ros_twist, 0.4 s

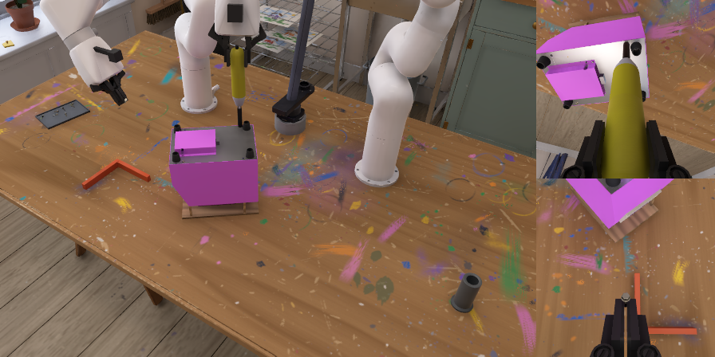R 423 -279 242, 0 60 -80, 100 0 -1, 2. L 297 21 388, 24 13 -96, -50 87 -1, 33. Camera 1132 648 928, -63 -41 -66, -55 84 1

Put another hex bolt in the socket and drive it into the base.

right_twist: {linear: {x: 0.000, y: 0.000, z: 0.000}, angular: {x: 0.00, y: 0.00, z: 0.00}}
right_gripper: {position: 0.000}
left_twist: {linear: {x: -0.002, y: 0.002, z: -0.001}, angular: {x: 0.00, y: 0.00, z: 0.00}}
left_gripper: {position: 0.000}
